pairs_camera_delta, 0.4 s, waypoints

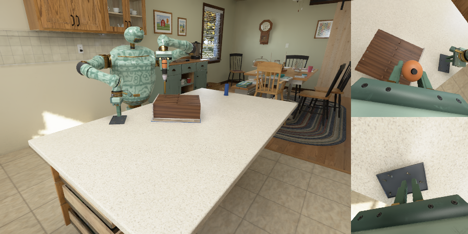R -365 -19 1275, 0 94 35, 8 35 -93, 13. L -74 -329 1336, 7 98 -19, -99 5 -12, 35. Base. Camera 1240, 0 -94 -35

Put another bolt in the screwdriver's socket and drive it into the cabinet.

R: position x=+5 y=+10 z=-1 rotation rx=+0.2 ry=-32.3 rz=-12.0 | L: position x=+0 y=-1 z=+0 grip=-35 | base forward=+0 left=+0 turn_left=+0.0
